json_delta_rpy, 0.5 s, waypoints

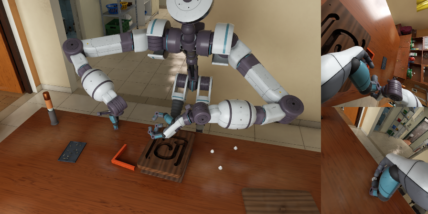R 430 -371 -2, 0 0 -100, -87 -50 0, 6, tips 25 39 132, 27 74 134, 9 55 88. L 582 -92 190, -21 -98 0, -69 15 71, 16, tips 24 -33 133, 26 -83 136, 8 -55 93. Base. Camera 1539 244 971, -79 -23 -56, -27 96 -2

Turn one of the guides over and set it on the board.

{"right": {"position": {"x": 0.4, "y": 0.0, "z": -0.1}, "rotation": {"roll": 0.0, "pitch": 0.2, "yaw": 0.1}, "grip": 0.00, "thumb": {"thumb_x": -0.1, "thumb_y": 3.1, "thumb_z": 0.1}, "index": {"index_x": -0.1, "index_y": -3.1, "index_z": 0.1}, "middle": {"middle_x": 0.0, "middle_y": 0.0, "middle_z": -6.6}}, "left": {"position": {"x": -0.3, "y": -0.1, "z": 0.0}, "thumb": {"thumb_x": -0.3, "thumb_y": 0.4, "thumb_z": 0.6}, "index": {"index_x": -0.4, "index_y": 0.3, "index_z": 0.1}, "middle": {"middle_x": 0.0, "middle_y": 0.8, "middle_z": -0.5}}, "base": {"forward": 0.9, "left": -0.6, "turn_left": 0.0}}
